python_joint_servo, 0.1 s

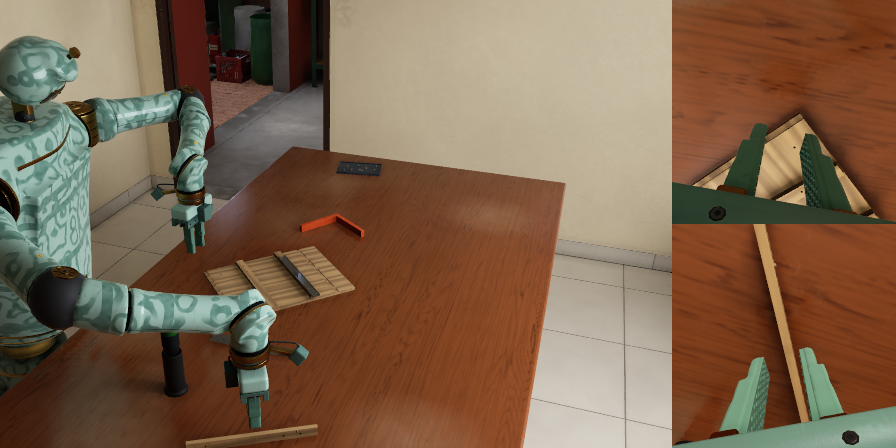R joints 95 45 -101 67 118 -89 34, 597 -360 63, 0 0 -100, 26 -97 0, 28. L joints 100 53 -106 134 106 -94 91, 366 197 95, 0 0 -100, 33 94 0, 30. Torso joints 260. Base. Camera 792 -1332 937, -5 89 -45, 100 6 1
right.servo_j([1.657, 0.778, -1.758, 1.169, 2.060, -1.549, 0.587])
right.gripper.move(0.028)
left.servo_j([1.754, 0.916, -1.857, 2.334, 1.850, -1.633, 1.591])
left.gripper.move(0.030)
torso.move(0.260)
base.move(0.000, 0.000, 0.000)

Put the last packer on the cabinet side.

right.servo_j([1.614, 0.773, -1.753, 1.152, 2.027, -1.503, 0.563])
